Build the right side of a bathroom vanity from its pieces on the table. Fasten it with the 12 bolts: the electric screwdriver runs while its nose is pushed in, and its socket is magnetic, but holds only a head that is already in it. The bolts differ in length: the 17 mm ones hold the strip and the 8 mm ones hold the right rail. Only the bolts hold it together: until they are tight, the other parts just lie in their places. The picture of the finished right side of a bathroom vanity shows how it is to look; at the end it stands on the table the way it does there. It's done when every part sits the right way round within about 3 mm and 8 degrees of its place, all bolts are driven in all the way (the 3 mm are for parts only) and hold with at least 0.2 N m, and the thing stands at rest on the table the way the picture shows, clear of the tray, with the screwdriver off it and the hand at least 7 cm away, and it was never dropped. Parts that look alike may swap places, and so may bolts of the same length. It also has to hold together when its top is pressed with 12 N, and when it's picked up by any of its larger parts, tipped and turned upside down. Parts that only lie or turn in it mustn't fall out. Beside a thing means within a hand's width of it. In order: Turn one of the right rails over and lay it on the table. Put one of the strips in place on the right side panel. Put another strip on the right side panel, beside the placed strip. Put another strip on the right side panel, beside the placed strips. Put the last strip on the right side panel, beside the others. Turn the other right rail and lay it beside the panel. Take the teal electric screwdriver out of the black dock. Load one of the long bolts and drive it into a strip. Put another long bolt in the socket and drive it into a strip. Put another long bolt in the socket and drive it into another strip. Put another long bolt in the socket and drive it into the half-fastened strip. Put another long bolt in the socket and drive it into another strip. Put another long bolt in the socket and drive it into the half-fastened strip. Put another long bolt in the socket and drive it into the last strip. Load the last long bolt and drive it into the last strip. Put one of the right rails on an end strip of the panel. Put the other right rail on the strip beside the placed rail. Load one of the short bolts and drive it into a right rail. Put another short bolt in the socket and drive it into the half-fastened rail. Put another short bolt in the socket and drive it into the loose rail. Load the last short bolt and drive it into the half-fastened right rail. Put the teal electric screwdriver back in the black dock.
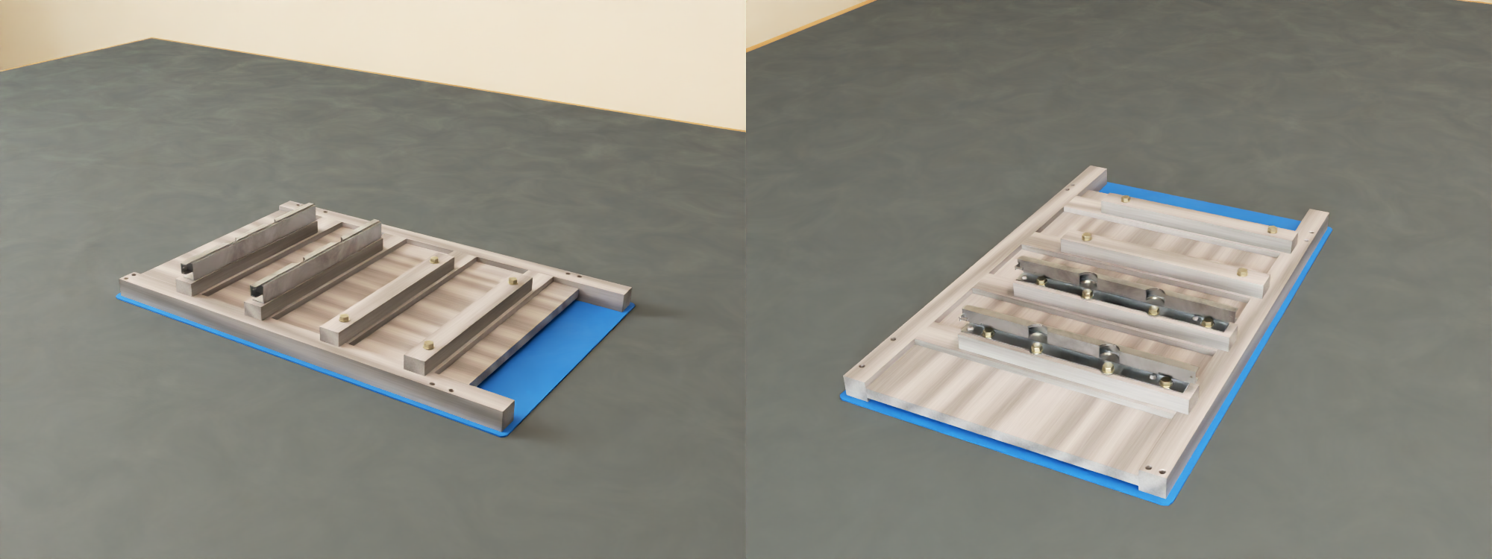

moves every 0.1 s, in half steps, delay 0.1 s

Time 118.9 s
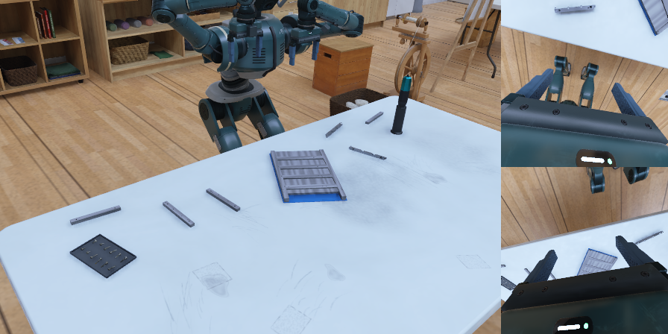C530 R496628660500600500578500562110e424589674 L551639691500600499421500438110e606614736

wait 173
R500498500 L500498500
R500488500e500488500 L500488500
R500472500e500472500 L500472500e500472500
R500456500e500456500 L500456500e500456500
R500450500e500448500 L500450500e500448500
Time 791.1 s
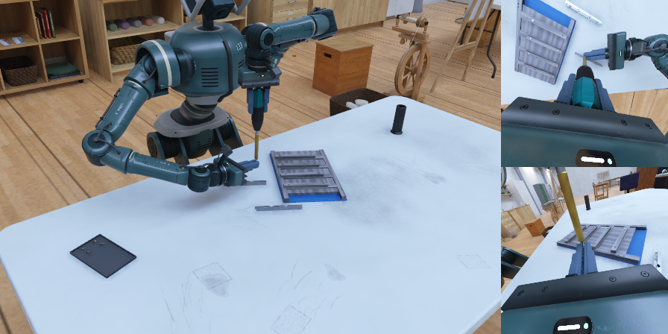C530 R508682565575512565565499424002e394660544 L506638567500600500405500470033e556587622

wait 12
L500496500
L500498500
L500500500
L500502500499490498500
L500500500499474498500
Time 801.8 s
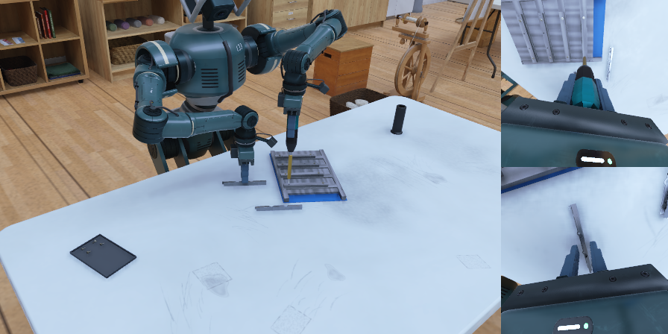C530 R498700569500600500510500401022e435634529 L531654562501600500483500401033e565590629

hold
hold
hold
hold
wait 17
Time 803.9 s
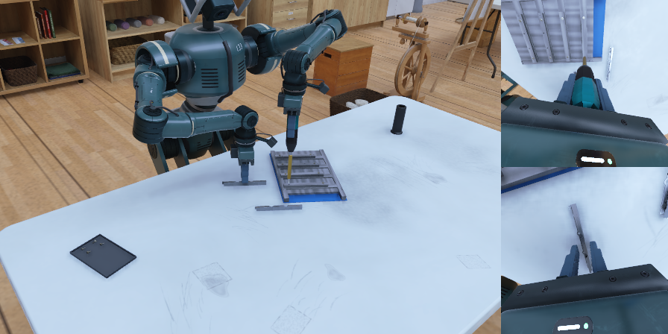C530 R498700569500600500510500401022e435634529 L531654562501600500483500401033e565590629

hold
hold
hold
hold
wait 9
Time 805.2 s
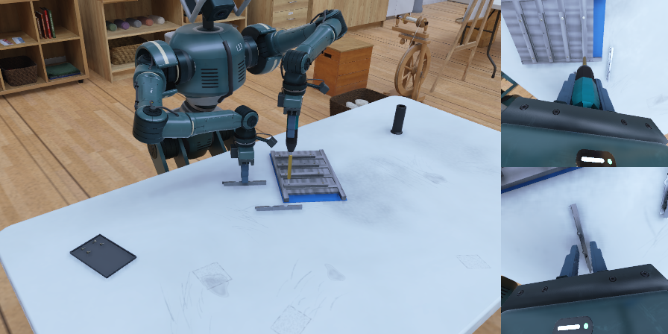C530 R498700569500600500510500401022e435634529 L531654562501600500483500401033e565590629

hold
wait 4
R500508500 L500502500
R499516503 L500504500
R499518503 L500506500
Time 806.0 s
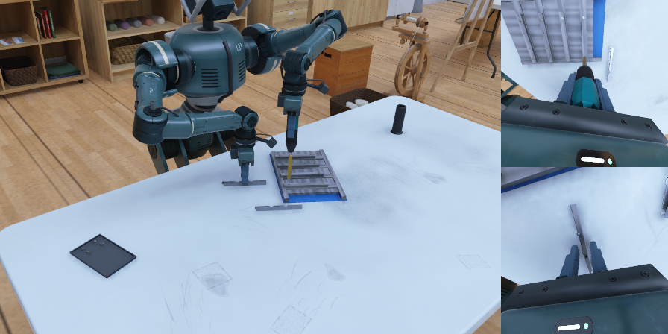C530 R498701569500600500510500401022e435634529 L531654562501600500483500401033e565590629

R500516500 L500504500
R499512498 L500502500
hold
R500502500
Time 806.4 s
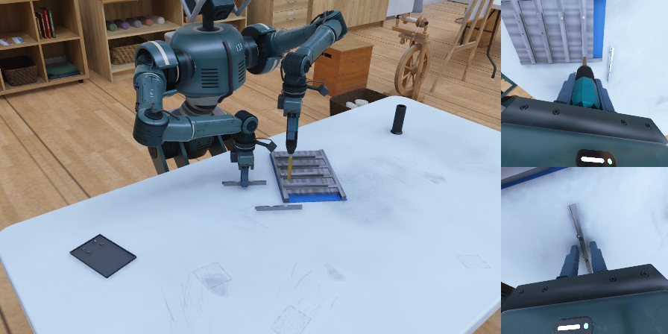C530 R498704569500600500510500401022e435636530 L531656562501600500483500401033e566590629

R500500500500500500478
hold
R500500500
hold
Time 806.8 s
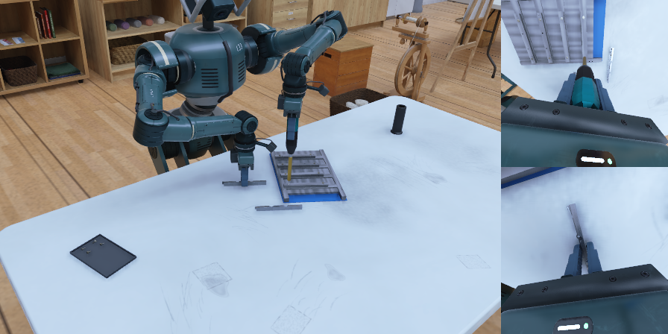C530 R498704569500600500510500401007e435636530 L531656562501600500483500401033e566590629

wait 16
L500500500
L500502500
L500506500
L500506500
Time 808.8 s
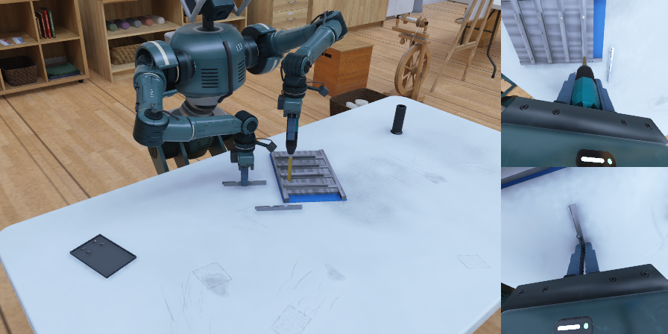C530 R498704569500600500510500401006e435636530 L531656562501600500483500401033e566591629

L500506500
L498504501
L497502499
L496500500
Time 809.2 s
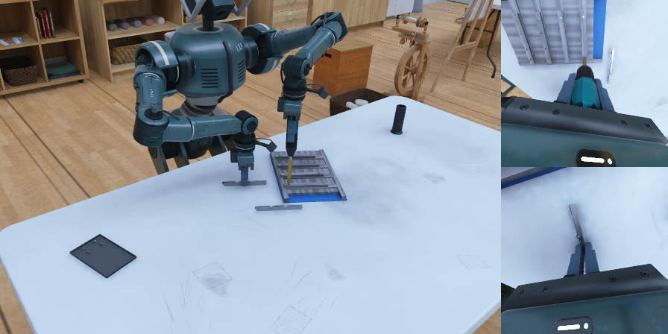C530 R498704569500600500510500401006e435636530 L531658562501600500483500401033e566591629

hold
L503500501
L506500499
L502500496
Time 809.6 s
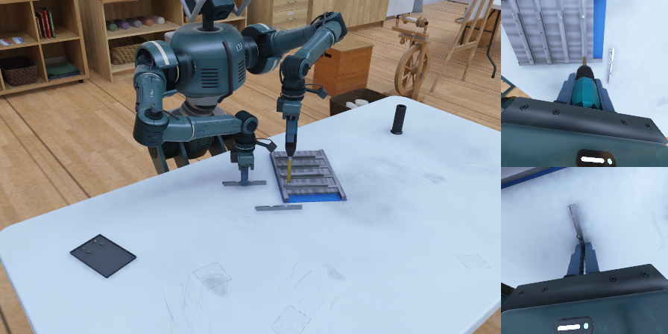C530 R498704569500600500510500401006e435636530 L531658562501600500483500401033e566591629

L498500497
L498500504
hold
hold
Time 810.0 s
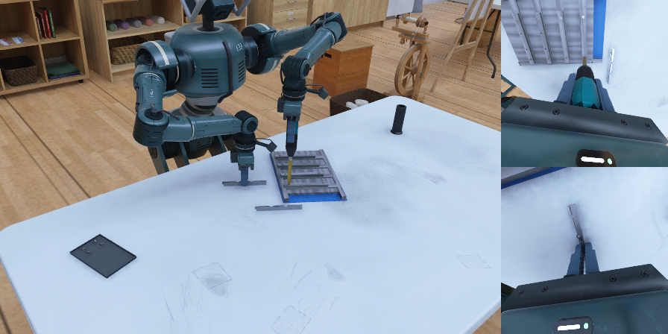C530 R498704569500600500510500401006e435636530 L531658562501600500483500401033e566591628

L499500498
hold
hold
hold
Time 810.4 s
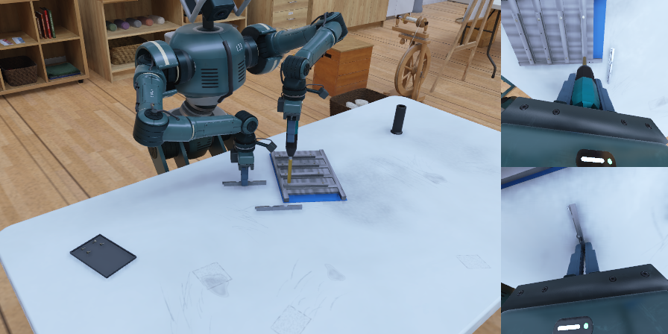C530 R498704569500600500510500401006e435636530 L531658562501600500483500401033e566591629

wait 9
L500502500
L499504498
L500508500e500498500
L498510501
L498510501
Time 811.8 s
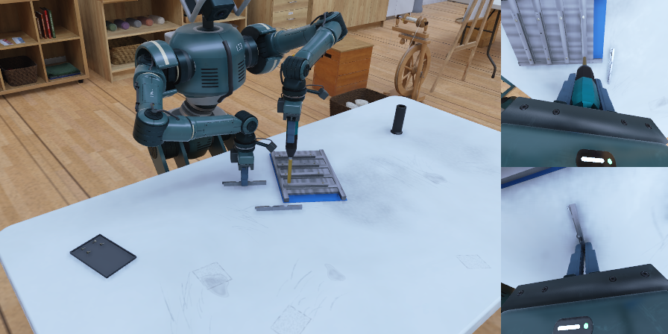C530 R498704569500600500510500401006e435636530 L531658562501600500483500401033e565591628

hold
L500508500
L500508500
hold
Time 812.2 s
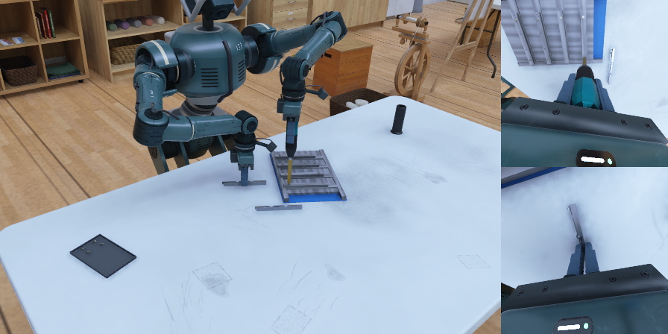C530 R498704569500600500510500401006e435636530 L531659562501600500483500401033e565591628

hold
L500508500
hold
hold
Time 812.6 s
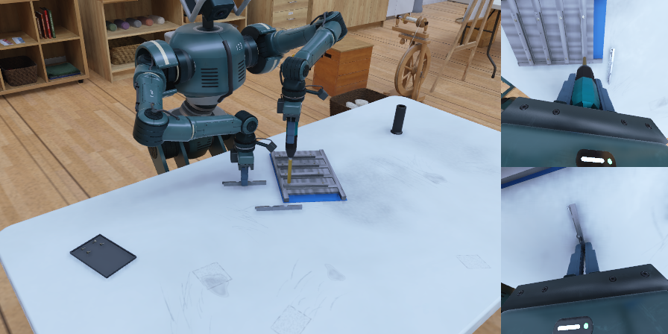C530 R498704569500600500510500401006e435636530 L531659562501600500483500401033e565591628

hold
L500508500
hold
hold
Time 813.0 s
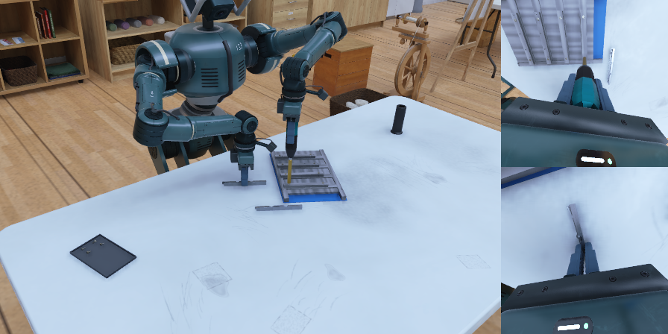C530 R498704569500600500510500401006e435636530 L531659562501600500483500401033e565591628

L500508500
hold
hold
hold
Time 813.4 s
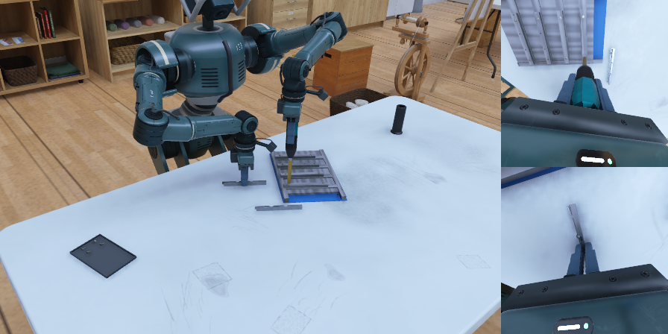C530 R498704569500600500510500401006e435636530 L531659562501600500483500401033e565591628

hold
hold
L500508500
hold
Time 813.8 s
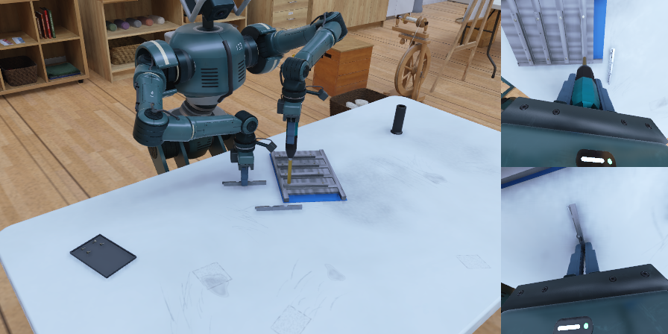C530 R498704569500600500510500401006e435636530 L531659562501600500483500401033e565591628

hold
hold
hold
L500508500
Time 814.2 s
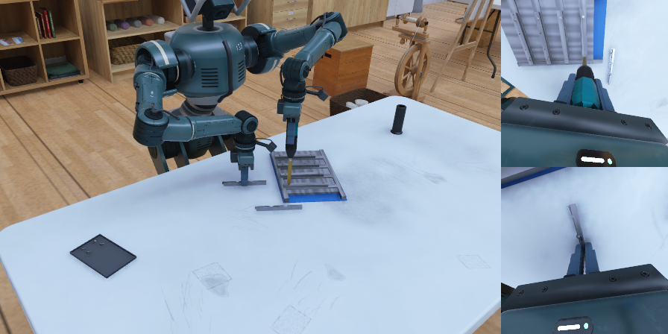C530 R498704569500600500510500401006e435636530 L531659562501600500483500401033e565591628

hold
L500508500
L500508500
hold
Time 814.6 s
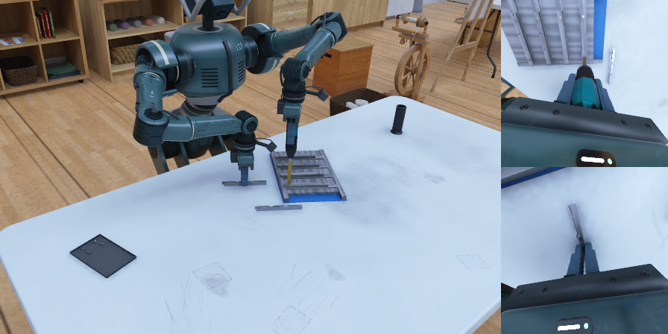C530 R498704569500600500510500401006e435636530 L531659562501600500483500401033e566591628

L500508500
hold
L500508500
hold
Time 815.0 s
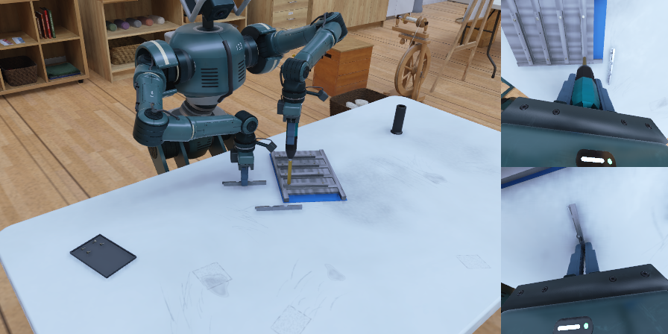C530 R498704569500600500510500401006e435636530 L531660562501600500483500401033e566592628

hold
L500508500
hold
hold
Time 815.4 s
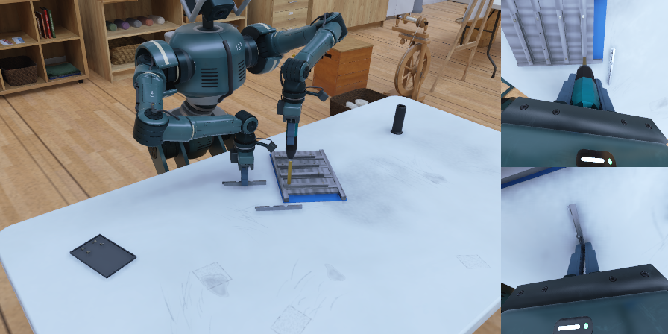C530 R498704569500600500510500401006e435636530 L531660562501600500483500401033e566592628

hold
hold
hold
L498508501
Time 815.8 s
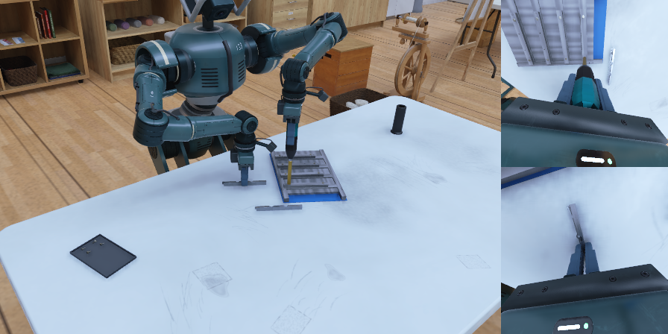C530 R498704569500600500510500401006e435636530 L531660562501600500483500401033e566592628

hold
hold
hold
hold
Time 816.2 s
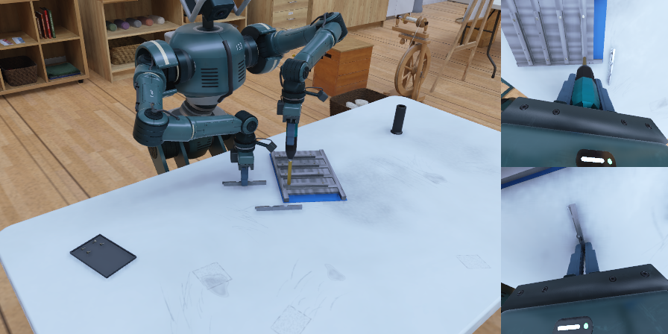C530 R498704569500600500510500401006e435636530 L531660562501600499483500401033e566592628

hold
hold
hold
hold
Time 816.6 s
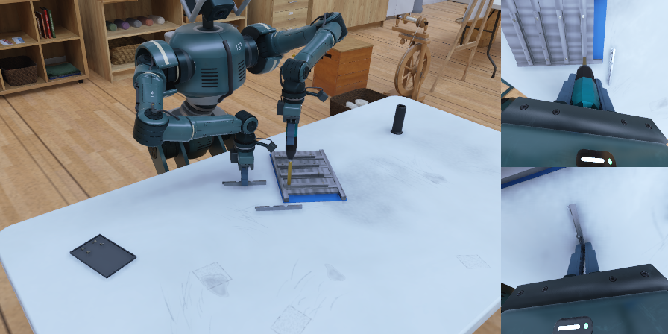C530 R498704569500600500510500401006e435636530 L531660562501600500483500401033e566592628

hold
hold
hold
L500504500499496503500
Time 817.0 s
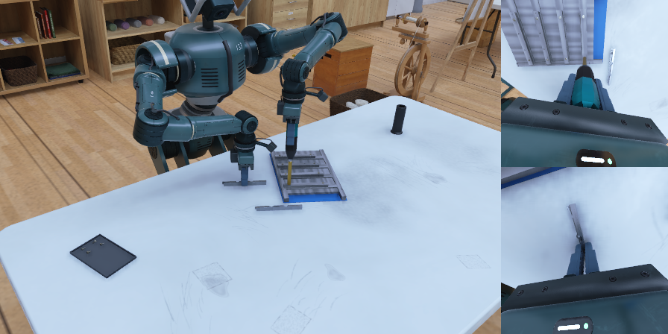C530 R498704569500600500510500401006e435636530 L531660562501600500483500401033e566592628

L500500500499492503500
L498498501501494502500
L497498499
hold
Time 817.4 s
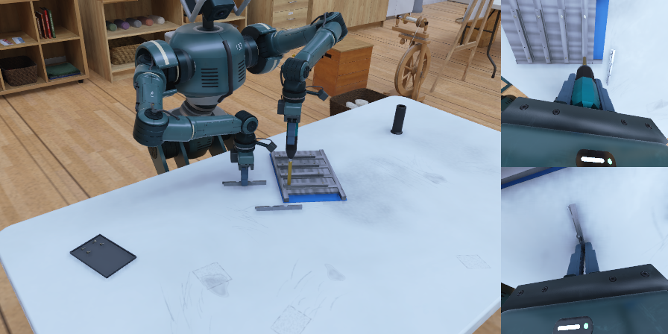C530 R498704569500600500510500401006e435636530 L531659562501600500487500401033e565591628

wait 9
L500500500
L500498500
L500496500
L500494500
L500490500
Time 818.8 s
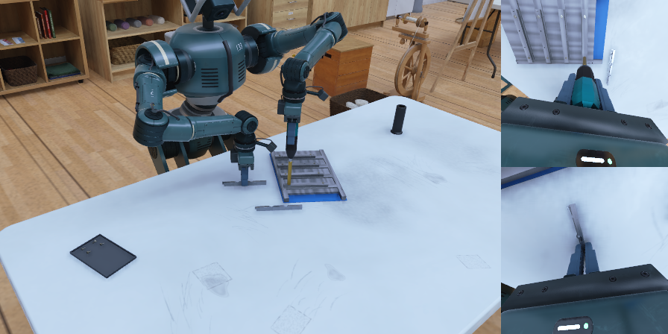C530 R498704569500600500510500401006e435636530 L532659562501600500487500401033e565591628

L498486501
L498486501
L500492500
hold
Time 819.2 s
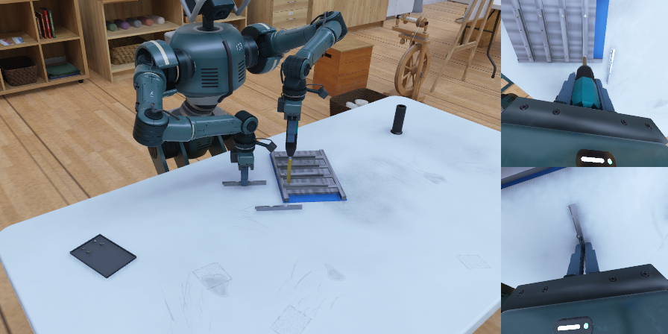C530 R498704569500600500510500401006e435636530 L531658562500600500487500401033e566591629

hold
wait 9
R500496500 L500492500
R500486500 L500480500
R501470502 L505470504
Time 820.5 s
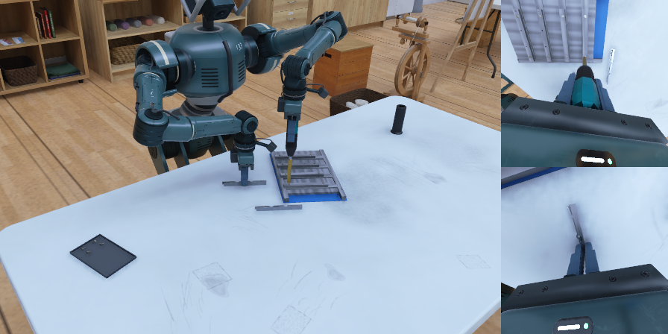C530 R498704569500600500510500401006e435636530 L531657562500600500487500401033e565591629

R499454503 L513468511
R510448513 L533472524
R529450529e544472506 L558480542
R550460547 L578486556
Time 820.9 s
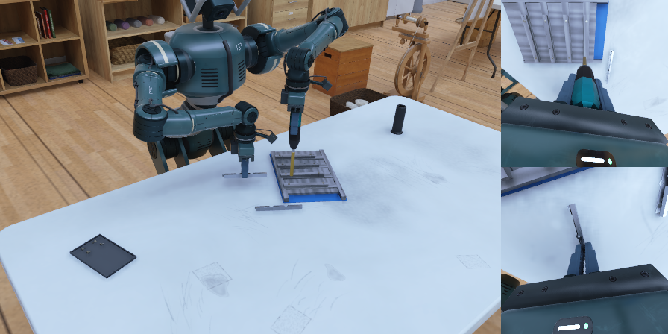C530 R498695570501600500510500401006e436632529 L535651564500600500487500401033e567589632

R563466558 L586488565
R570474565 L589488566e542502585
R575476569 L589488563
R577482570 L591490562
